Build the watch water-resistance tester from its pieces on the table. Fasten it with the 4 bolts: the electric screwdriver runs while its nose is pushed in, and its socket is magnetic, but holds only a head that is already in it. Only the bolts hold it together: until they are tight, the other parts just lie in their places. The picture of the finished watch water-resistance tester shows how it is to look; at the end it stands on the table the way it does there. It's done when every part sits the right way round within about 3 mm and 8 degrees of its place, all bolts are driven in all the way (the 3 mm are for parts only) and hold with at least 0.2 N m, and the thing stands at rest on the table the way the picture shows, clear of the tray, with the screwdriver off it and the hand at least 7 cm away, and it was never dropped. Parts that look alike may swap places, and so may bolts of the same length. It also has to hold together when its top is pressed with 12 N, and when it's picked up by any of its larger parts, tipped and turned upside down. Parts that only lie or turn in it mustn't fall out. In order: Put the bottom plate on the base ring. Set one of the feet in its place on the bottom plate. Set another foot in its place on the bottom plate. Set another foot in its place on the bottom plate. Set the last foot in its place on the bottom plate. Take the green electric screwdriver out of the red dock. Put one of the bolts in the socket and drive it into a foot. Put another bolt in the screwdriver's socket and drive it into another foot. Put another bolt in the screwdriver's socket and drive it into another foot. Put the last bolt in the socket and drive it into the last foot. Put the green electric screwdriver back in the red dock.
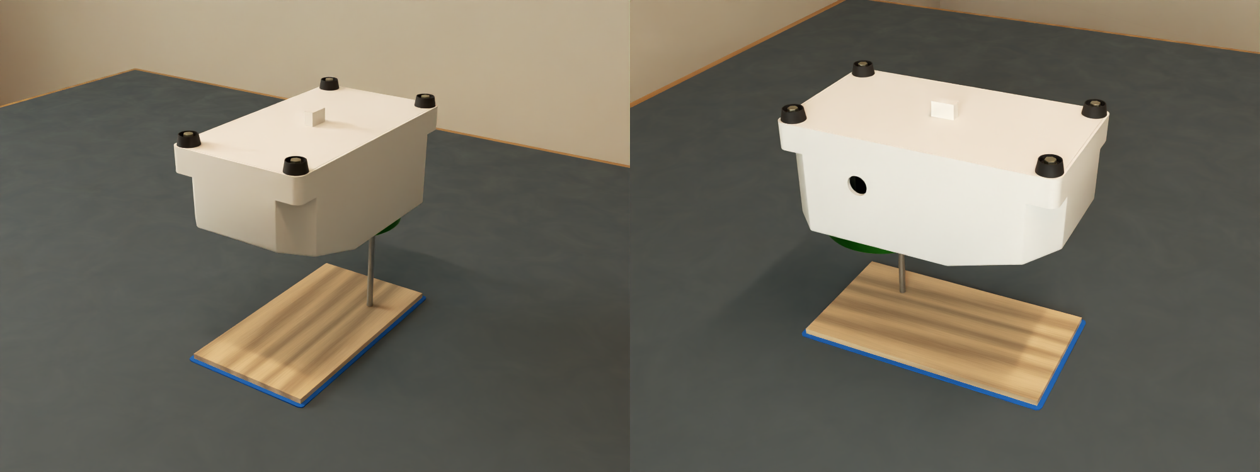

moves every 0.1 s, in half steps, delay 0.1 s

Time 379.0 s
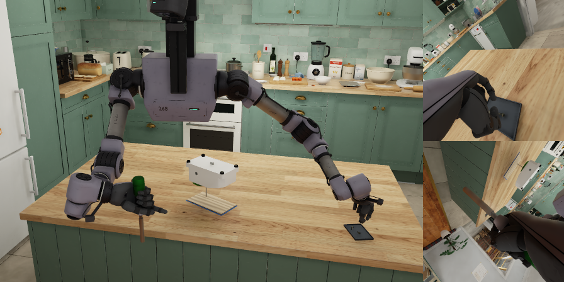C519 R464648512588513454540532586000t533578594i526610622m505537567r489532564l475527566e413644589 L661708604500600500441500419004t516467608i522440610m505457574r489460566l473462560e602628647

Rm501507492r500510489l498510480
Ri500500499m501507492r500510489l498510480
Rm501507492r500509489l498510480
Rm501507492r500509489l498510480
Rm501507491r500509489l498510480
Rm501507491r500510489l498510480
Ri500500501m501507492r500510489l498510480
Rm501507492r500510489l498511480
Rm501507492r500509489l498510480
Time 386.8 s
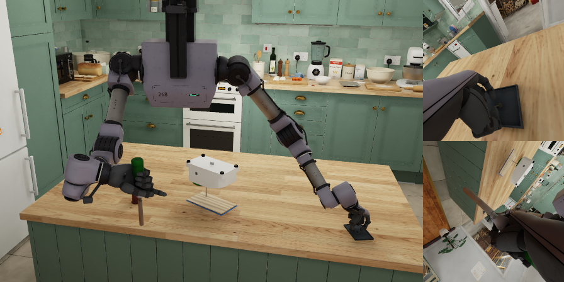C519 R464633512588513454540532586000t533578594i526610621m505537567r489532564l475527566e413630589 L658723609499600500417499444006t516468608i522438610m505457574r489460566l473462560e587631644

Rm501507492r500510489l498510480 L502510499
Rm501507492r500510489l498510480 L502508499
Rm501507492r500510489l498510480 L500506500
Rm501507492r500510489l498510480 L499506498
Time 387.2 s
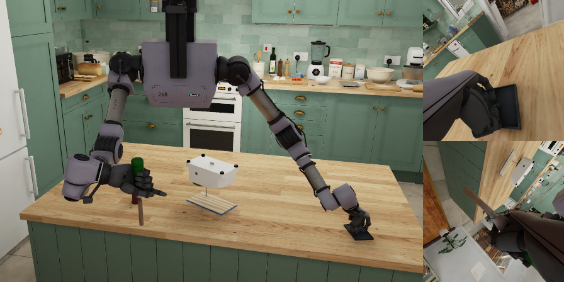C519 R464633512588513454540532586000t533578594i526610621m505537567r489532564l475527566e413630589 L658725609499600500417499444006t516468608i522438610m505457574r489460566l473462560e585632642

Rm501507492r500510489l498510480 L499506498
Rm501507492r500510489l498510480 L500500500
Rm501507492r500510489l498510480
Rm501507492r500510489l498510480 L498500501
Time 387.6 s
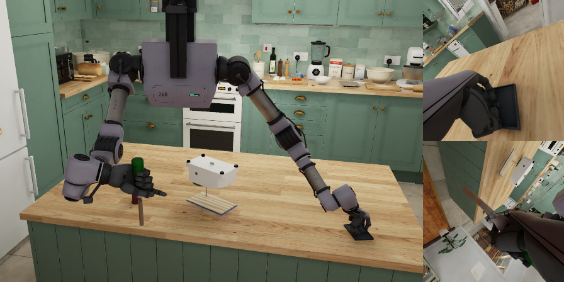C519 R464633512588513454540532586000t533578594i526610621m505537567r489532564l475527566e413630589 L658725609499600500417499444005t516468608i522439609m505457574r489460566l473462560e585633641

Rm501507492r500510489l498510480
Rm501507492r500510489l498510480 Li500499500
Rm501507492r500510489l498510480
Rm501507492r500510489l498510480
Rm501507492r500510489l498510480 Lt500498500i500501500
Rm501507492r500510489l498510480 Lt500495500i500505500
Rm501507492r500510489l498510480
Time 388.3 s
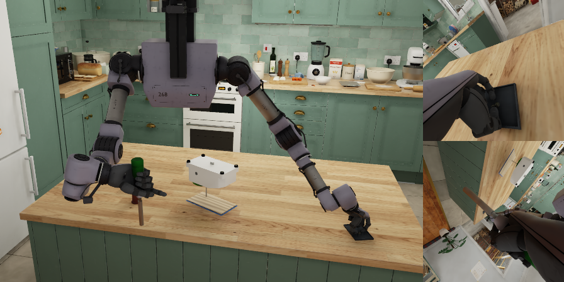C519 R464633512588513454540532586000t533578594i526610621m505537567r489532564l475527566e413630589 L658725609499600500417499444005t516468608i522439609m505457574r489460566l473462560e585633641

Rm501507492r500510489l498510480 Li500505500
Rm501507492r500510489l498510480 Lt500498500i500505500
Rm501507492r500510489l498510480 Lt500498500i500505500
Ri500501501m501507492r500510489l498510480 Lt500497500i500505500
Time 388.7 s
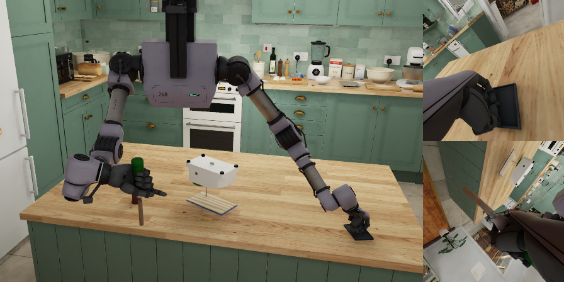C519 R464633512588513454540532586000t533578594i526610621m505537567r489532564l475527566e413630589 L658725609499600500417499444000t516463608i522445609m505457574r489460566l473462560e585633641

Rm501507492r500510489l498510480 Lt500497500i500504500
Rm501507492r500510489l498510480 Lt500496500i500500501
Rm501507492r500510489l498510480 Lt500499499i500501499m500500499
Ri500498500m501507492r500510489l498510480 Lt501497498i500503497m500500497r500500498l500500498
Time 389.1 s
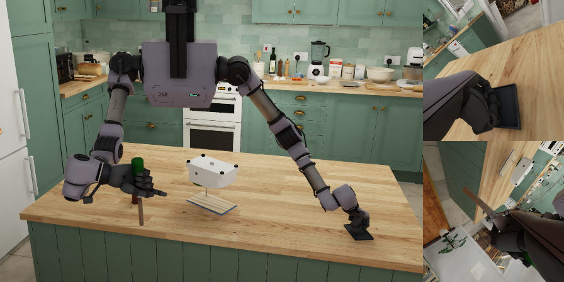C519 R464633512588513454540532586000t533578594i527611622m505537567r489532564l475527566e413630589 L658725609499600500417499444000t515461609i521448610m505457574r489460566l473462560e585633641

Ri500500499m501507492r500510489l498510480 Lt501498498i500504497r500500497
Ri500500499m501507492r500510489l498510480 Lt501496498i500505497m500500497l500500497
Ri500502499m501507492r500510489l498510480 Li500506497m500500497r500500497
Ri500500499m501507492r500510489l498510480 Lt501497499i500505498m500500497r500500497l500500498
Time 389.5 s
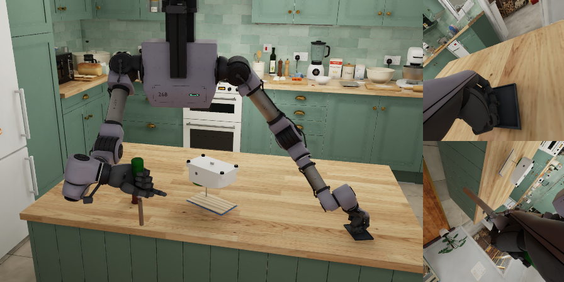C519 R464633512588513454540532586000t533578594i526611621m505537567r489532564l475527566e413630589 L658725609499600500417499444000t515461607i521449609m505457571r489460563l473462557e585633641

Rm501507492r500510489l498510480 Lm500500497l500500498
Rm501507492r500510489l498510480 Lr500499498
Rm501507492r500510489l498510480 Ll500499498
Ri500500501m501507492r500510489l498510480
Rm501507492r500510489l498510480
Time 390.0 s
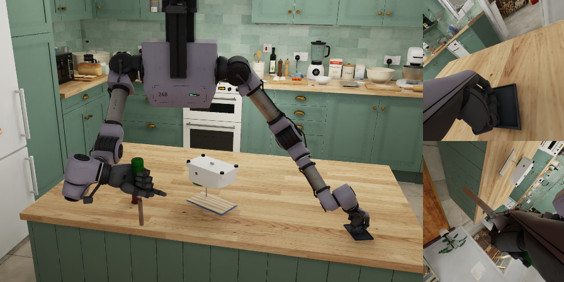C519 R464633512588513454540532586000t533578594i527611621m505537567r489532564l475527566e413630589 L658725609499600500417499444000t515461608i521449610m505457568r488459560l473461554e585633641

Rm501507492r500510489l498510480
Rm501507492r500510489l498510480
Rm501507492r500510489l498510480
Rm501507492r500510489l498510480
Rm501507492r500510489l498510480
Rm501507492r500510489l498510480
Rm501507492r500510489l498510480 Li500504497
Ri500500499m501507492r500510489l498510480
Rm501507492r500510489l498510480
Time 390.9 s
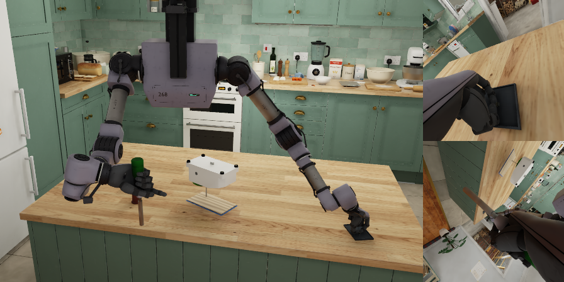C519 R464633512588513454540532586000t533578594i526610621m505537567r489532564l475527566e413630589 L658725609499600500417499444000t515461608i521449610m505457568r488459560l473461554e585633641

Rm501507492r500510489l498510480
Ri500499500m501507492r500510489l498510480
Ri500500501m501507492r500510489l498510480
Rm501507492r500510489l498510480
Ri500499501m501507492r500510489l498510480
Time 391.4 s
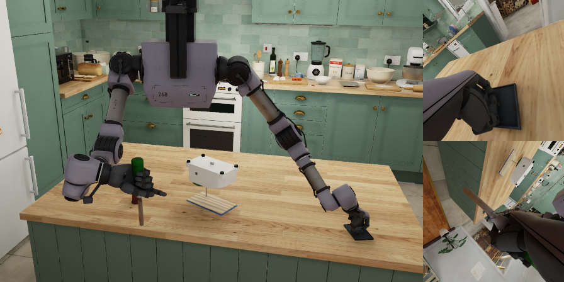C519 R464633512588513454540532586000t533578594i526610621m505537567r489532564l475527566e413630589 L658725609499600500417499444000t515461607i521449609m505457568r488459560l473461554e585633641

Ri500499500m501507492r500510489l498510480
Rm501507492r500510489l498510480
Rm501507492r500510489l498510480 Lt501497500
Ri500501500m501507492r500510489l498510480
Rm501507492r500510489l498510480
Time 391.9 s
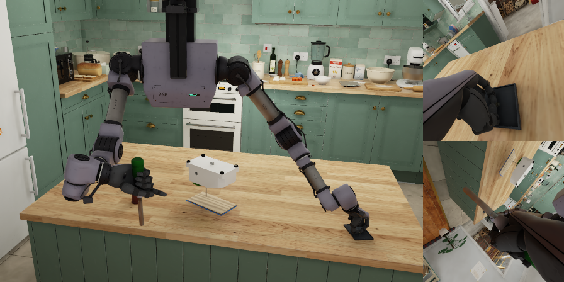C519 R464633512588513454540532586000t533578594i526609621m505537567r489532564l475527566e413630589 L658725609499600500417499444000t515461608i521449609m505457568r488459560l473461554e585633641

Rm501507492r500510489l498510480
Rm501507492r500510489l498510480
Rm501507492r500510489l498510480
Rm501507492r500510489l498510480
R501498502m501507492r500510489l498510480 L499498498
R510494510m501507492r500510489l498510480 L499482498
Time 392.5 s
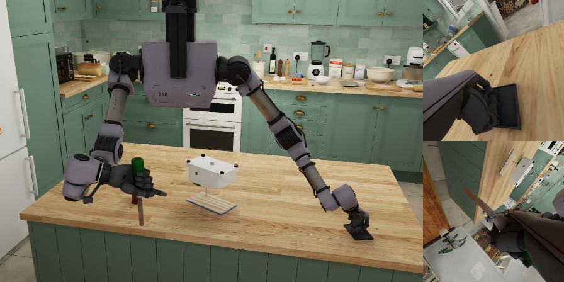C519 R464633512588513454540532586000t533578594i526610621m505537567r489532564l475527566e413630589 L658725609499600500417499444000t515461608i521449610m505457568r488459560l473461554e585633641

R522490521501498502500m501507492r500510489l498511480 L499466498
R535486538m501507492r500510490l498511480 L492452496498504504500
R546482552501496502500m501507492r500510490l498510480 L477448490496508508500
R554478562501494502500m501507492r500510489l498510480 L454460483495514517500
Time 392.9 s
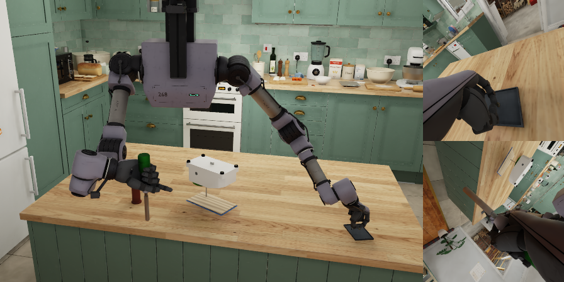C519 R469630518588513455539532586000t533578594i526610621m505537567r489532564l475527566e415633592 L657718608498600499416498445000t515460608i521449610m505457568r488459560l473461554e589629648

R556476565m501507492r500510489l498510480 L433472476493520523500
R551476559502496499500i500499499m501507492r500510489l498510480 L426480471491522525500
R545480554503496500500m501507492r500510489l498510480 L426482471491522525500i500505496
R535484541503496500500m501507492r500510489l498510480 L425482470493522526500
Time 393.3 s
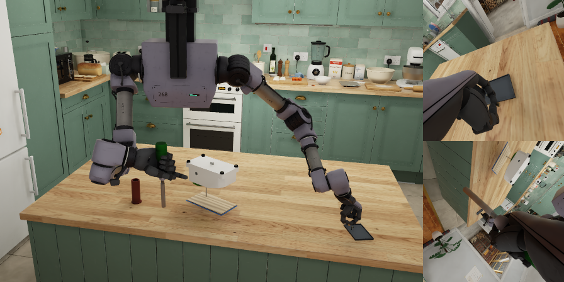C519 R481626531589514457537532587000t533578594i526609621m505537567r489532564l475527566e425638600 L642712603484599495411483458000t515460608i521449610m505457568r488459560l473461554e597619659

R524488527501496502500m501507492r500510489l498510480 L425480470491522527500
R511492514i500500501m501507492r500510489l498510480 L424480471491522527500
Rm501507492r500510489l498510480 L425480473493522526500
Ri500501501m501507492r500510489l498510480 L424482471493522526500
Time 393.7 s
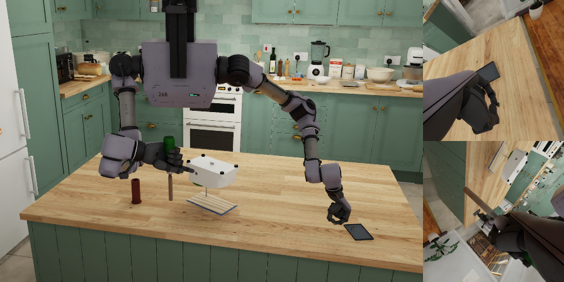C519 R485624536590514459535531588000t533578594i526610621m505537567r489532564l475527566e430640604 L626707597465594494410465474000t515460608i521449609m505457568r488459560l473461554e602610662

Rm501507492r500510489l498510480 L422482469491522525500t502498499
Rm501507492r500510489l498510480 L424482468491522525500
Rm501507492r500510489l498510480 L424482468490522526500
Ri500501499m501507492r500510489l498510480 L424482468491522527500
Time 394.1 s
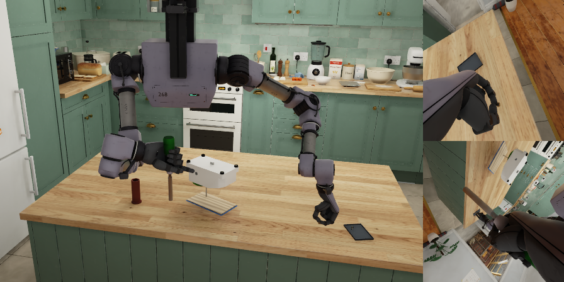C519 R485624536590514459535531588000t533578594i527611622m505537567r489532564l475527566e430640603 L609703591449586496415449490000t515461608i521449609m505457568r488459560l473461554e606604661

Rm501507492r500510489l498510480 L425482470493522526500
Ri500500499m501507492r500510489l498510480 L425482470491522525500
Ri500499500m501507492r500510489l498510480 L425484470491522525500
R500500500m501507492r500510489l498510480 L427484469491522525500
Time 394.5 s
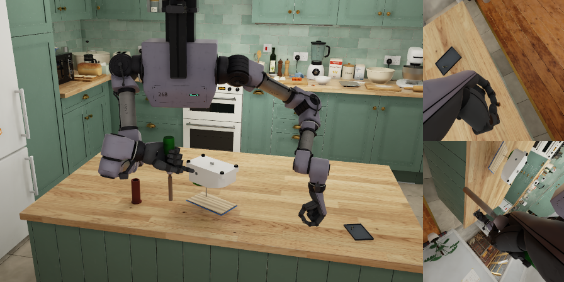C519 R485624536590514459535531588000t533578594i527611621m505537567r489532564l475527566e430640603 L593699585434575500425434506000t516461608i521449609m505457568r488459560l473461554e606604660

Rm501507492r500510489l498510480 L423484467491522525500
Ri500499501m501507492r500510489l498510480 L424484468491520525500
Rm501507492r500510489l498511480 L421484468491522525500
Rm501507492r500510489l498511480 L422484469491522525500
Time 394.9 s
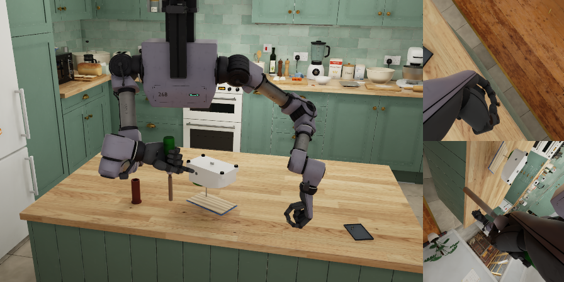C519 R485624536590514459535531588000t533578594i526610621m505537567r489532564l475527566e430640603 L576695579422563507440423521000t516461608i521449609m505457568r488459560l473461554e602611658

Rm501507492r500510489l498510480 L422484469491522525500
Rm501507492r500510489l498510480 L423484467491522525500
Rm501507492r500510489l498510480 L424484465493522523500
Rm501507492r500510489l498510480 L423482467491522525500
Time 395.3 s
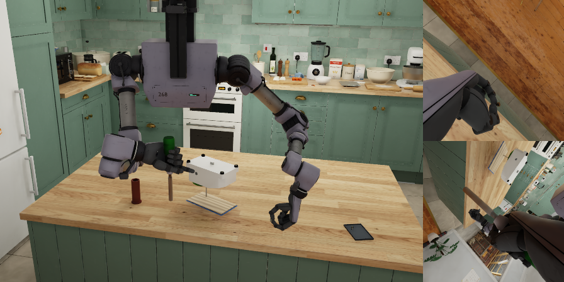C519 R485624536590514459535531588000t533578594i526610622m505537567r489532564l475527566e430640603 L559691573415549517459416535000t516461608i521449609m505457568r488459560l473461554e594623655

Rm501507492r500510489l498510480 L421482468491522525500
Ri500501499m501507492r500510489l498510480 L421484468493520523500
Rm501507492r500510489l498510480 L423486467493520523500
Rm501507492r500510490l498510480 L423484467491522525500
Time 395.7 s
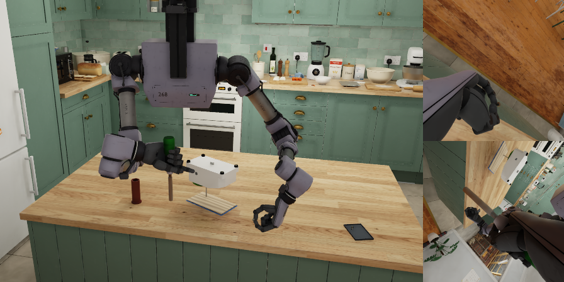C519 R485624536590514459535531588000t533578594i526610621m505537567r489532564l475527566e430640604 L542687566411535528480413545000t516461608i521449609m505457568r488459560l473461554e582635648

Rm501507492r500510490l498511480 L421482468491522525500
Rm501507492r500510489l498511480 L420482469493522523500
Ri500499501m501507492r500510489l498510480 L421484471493522523500
Rm501507492r500510489l498510480 L422484469490520523500
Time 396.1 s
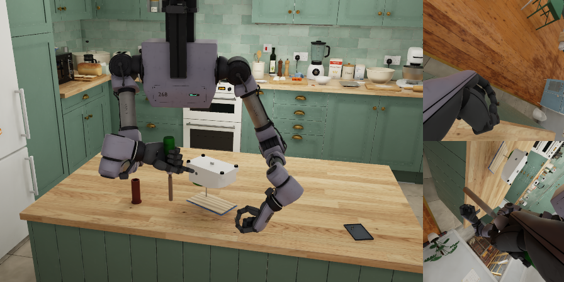C519 R485624536590514459535531588000t533578594i527611621m505537567r489532564l475527566e430640604 L526683560411521541503414551000t516461608i521449609m505457568r488459560l473461554e568643638

Rm501507492r500510489l498510480 L421484468490520523500
Rm501507492r500510489l498510480 L420484469493522523500
Rm501507492r500510489l498510480 L418484468493522523500
Rm501507492r500510489l498510480 L418484468491522525500
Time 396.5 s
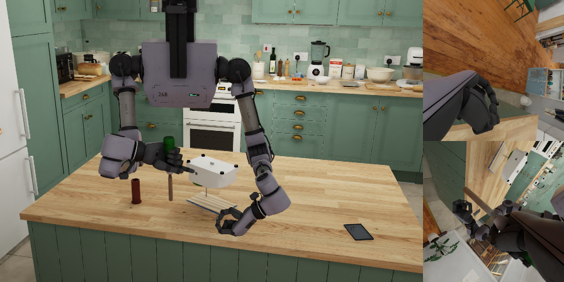C519 R485624536590514459535531588000t533578594i526610622m505537567r489532564l475527565e430640604 L509679554416509554526420554000t516461608i521449609m505457568r488459560l473461554e554647626

Rm501507492r500510489l498510480 L421484468490520523500
Ri500501500m501507492r500510489l498511480 L422482469492520522500t501498500
Rm501507492r500510490l498511480 L422482469492522522500
Rm501507492r500510490l498510480 L421482468492522522500
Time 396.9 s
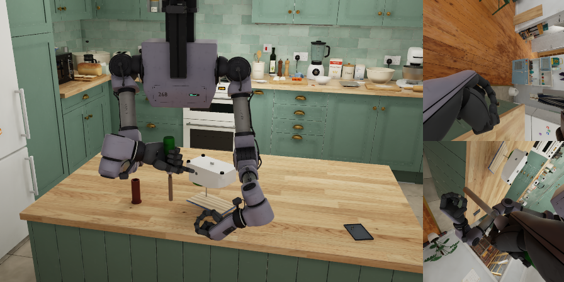C519 R485624536590514459535531588000t533578594i526610622m505537567r489532564l475527566e430640604 L493675548425498566548430553000t516461608i521449609m505457568r488459560l473461554e539647613

Ri500500499m501507492r500510489l498510480 L425484470492520522500
Rm501507492r500510489l498510480 L441488477494514518500
Ri500501499m501507492r500510489l498510480 L459490487496510511500
Ri500500499m501507492r500510489l498510480 L479496493498506504500
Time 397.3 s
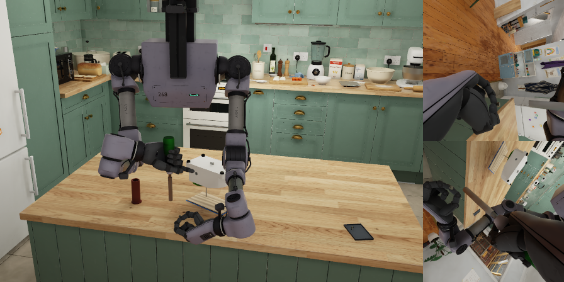C519 R485624536590514459535531588000t533578594i527611621m505537567r489532564l475527565e430640604 L478672543435491576565441548000t516461608i521449609m505457568r488459560l473461554e527640597

Rm501507492r500510489l498510480 L493500498498502501500
Ri500499501m501507492r500510489l498511480
Rm501507492r500510490l498511480
Rm501507492r500510490l498510480 L500500500
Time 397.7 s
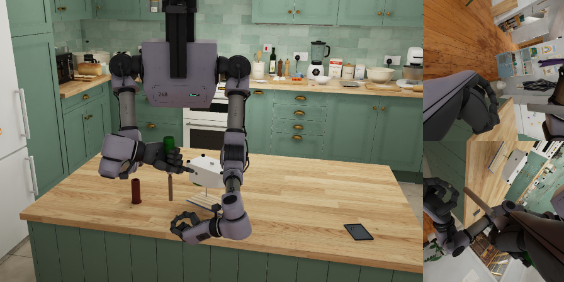C519 R485624536590514459535531588000t533578594i526610621m505537567r489532564l475527565e430640603 L477672543436491577566442548000t516461608i521449609m505457568r488459560l473461554e526639596

Rm501507492r500510489l498510480 B499500501
Rm501507492r500510489l498510480 B493501506
Rm501507492r500510489l498510480 B480503515
Rm501507492r500510489l498511480 B465506525
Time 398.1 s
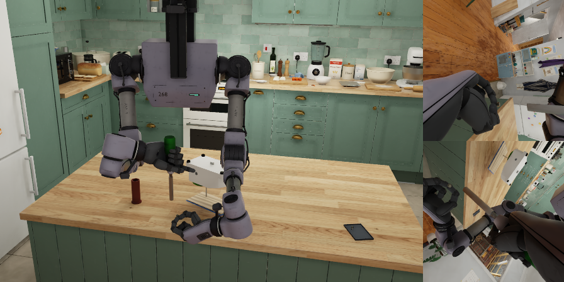C519 R486624537591514460534532589000t533578594i526610621m505537567r489532564l475527565e431640604 L478672544435492576565442549000t516461608i521449609m505457568r488459560l473461554e527639598

Rm501507492r500510490l498511480 B452507534
Rm501507492r500510490l498510480 B444508540
Rm501507492r500510490l498510480 B440508544
Rm501507492r500510489l498510480 B438508545
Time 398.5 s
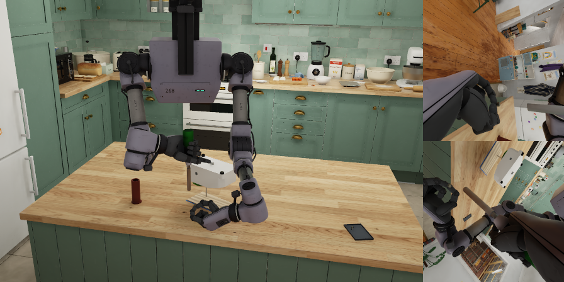C519 R502624560594514470525531592000t533578594i526610621m505537567r489532564l475527565e439640618 L493672566428492569560442555000t516461608i521449609m505457568r488459560l473461554e535639621

Rm501507492r500510489l498510480 B441508543
Rm501507492r500510489l498510480 B449507538
Rm501507492r500510489l498510480 B460506530
Rm501507492r500510489l498510480 B473504520
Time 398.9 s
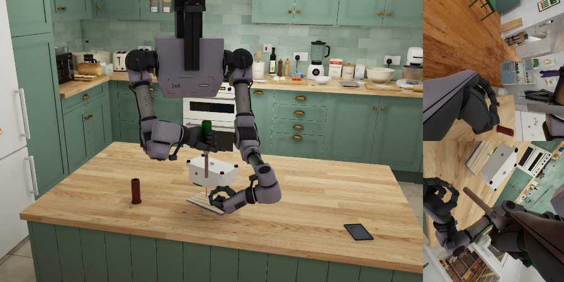C519 R517624588597514481514531594000t533578594i526610621m505537567r489532564l475527565e447640638 L507672593420492560552442562000t516461608i521449609m505457568r488459560l473461554e542639653

Rm501507492r500510490l498510480 B488502509
Ri500500499m501507492r500510490l498510480 B494504506
Rm501507492r500510490l498510480 B488512513
Rm501507492r500510489l498511480 B475522524
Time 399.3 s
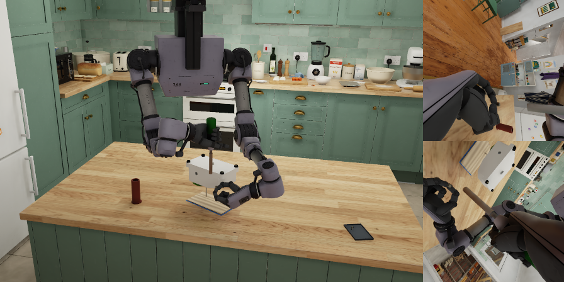C519 R520624594598514484511532594000t533578594i526610621m505537567r489532564l475527565e450640645 L511671598418492557551442564000t516461608i521449609m505457568r488459560l473461554e544639663

Ri500501500m501507492r500510489l498511480 B464530534
Rm501507492r500510489l498510480 B456535541
Rm501507492r500510490l498510480 B451538545
Rm501507492r500510490l498510480 B451538545
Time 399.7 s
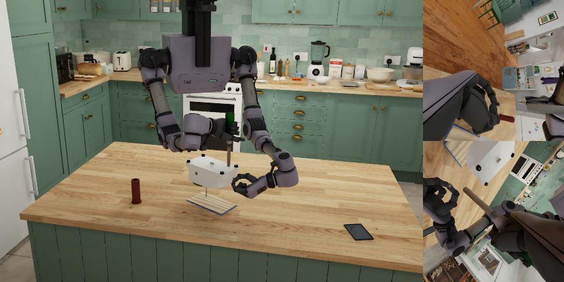C519 R541624618599514495501531595000t533578594i527611621m505537567r489532564l475527565e463640658 L531672621413492548544442569000t516461608i521449609m505457568r488459560l473461554e555639685

Rm501507492r500510490l498510480 B454537543
Ri500499501m501507492r500510489l498510480 B459532538
Rm501507492r500510489l498510480 Lt500498499 B467525531
Rm501507492r500510489l498510480 B476518523
